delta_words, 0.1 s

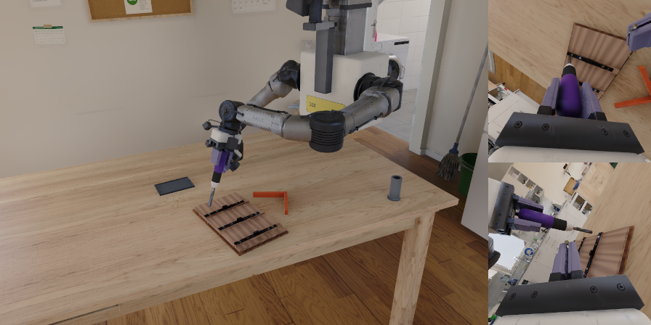R -109 630 1282, -24 -3 -97, -70 70 15, 2. L -106 550 1172, -30 93 -19, 74 36 57, 34. Base. Camera 763, -2 43 90, 100 4 0

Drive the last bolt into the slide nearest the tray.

R right 14 up 4 near 5 tipnear 2 ccw 3 tipleft 7 open 6 L up 1 tipaway 0 close 33
